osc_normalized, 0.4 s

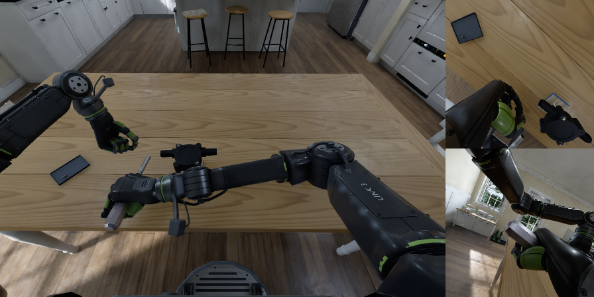R 259 263 151, -21 65 -73, 13 76 64, 0, tips 35 66 101, 20 40 66, 5 39 66, -10 33 62, -22 32 59. L 472 271 145, -22 -80 -56, 1 -57 82, 0, tips 18 -41 105, 19 -55 107, 7 -45 62, -10 -43 56, -22 -42 51. Base. Head 0 50. Camera 100 3 582, 64 0 -77, 0 -100 0

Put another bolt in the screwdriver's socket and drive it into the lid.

[0.000, 0.000, 0.000, 0.000, 0.000, 0.000, 1.00, 0.000, 0.000, 0.000, 0.000, 0.000, 0.000, 0.000, 0.000, 0.000, 0.000, 0.000, 0.000, 0.000, 0.000, 0.000, -0.028, -0.306, -0.010, -0.136, 0.063, 0.381, 1.00, 0.000, 0.000, 0.000, 0.000, 0.000, 0.000, 0.000, 0.000, 0.000, 0.000, 0.000, 0.000, 0.000, 0.000, 0.000, 0.000, 0.000, 0.000, 0.000, 0.000]
